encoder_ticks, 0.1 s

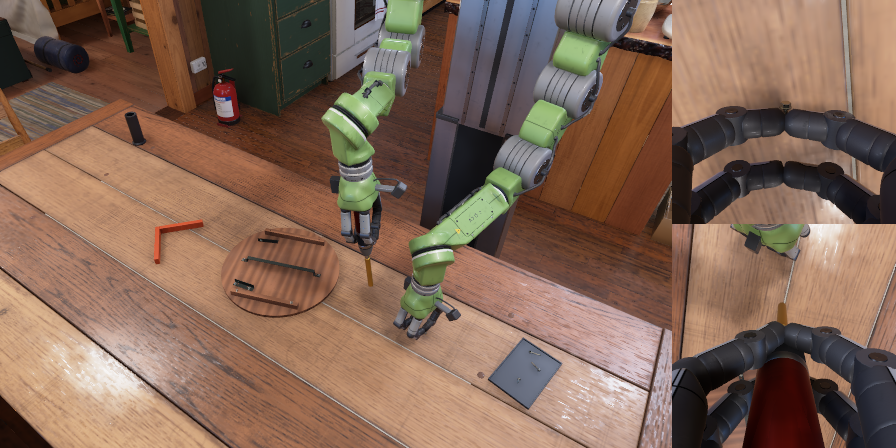R joints -17 -1 82 25 57 -132 54, 527 -21 1046, -2 14 -99, 97 24 1, 0, tips 20 -5 145, 18 6 145, -18 8 145, -18 -11 146. L joints -13 2 23 59 31 -101 -148, 481 103 780, 0 -1 -100, 97 -22 0, 0, tips 18 7 130, 18 -6 131, -18 -6 131, -18 7 130. Torso joints 821. Base. Camera 1129 320 1710, -61 -41 -68, -56 83 0
1850,2036,2976,2337,2691,548,2659,0,20,-5,145,18,6,145,-18,8,145,-18,-11,146,1897,2073,2305,2721,2402,900,360,0,18,7,130,18,-6,131,-18,-6,131,-18,7,130,821,0,0,2048

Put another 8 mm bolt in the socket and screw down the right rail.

1850,2035,2978,2337,2692,547,2660,0,18,3,141,18,-7,139,-18,-5,139,-18,3,139,1896,2072,2307,2722,2403,897,363,0,18,6,130,18,-4,129,-18,-4,129,-18,4,129,821,0,0,2048
